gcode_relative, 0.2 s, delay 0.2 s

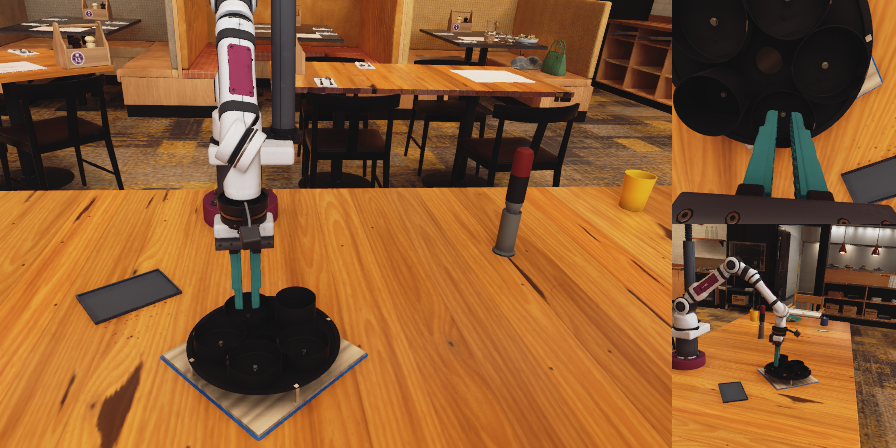R 442 27 69, -2 0 -100, 4 -100 0, 13. Camera 1101 59 519, -89 13 -44, 13 99 4

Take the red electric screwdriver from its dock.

G91 G1 X-7.5 Y15.9 Z35.7 A0.6 B-0.8 C12.7 S60.2
